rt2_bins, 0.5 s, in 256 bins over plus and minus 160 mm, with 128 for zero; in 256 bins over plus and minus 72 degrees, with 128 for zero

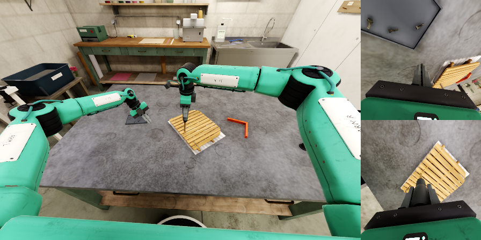R 627 2 190, 0 0 -100, 100 -7 0, 34. L 698 241 45, -13 -51 -85, 53 -76 38, 2. Base. Camera 138 5 602, 72 4 -69, 5 -100 0

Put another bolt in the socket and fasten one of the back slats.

0 127 128 128 128 128 128 198 114 106 131 100 66 76 254 128 128 128
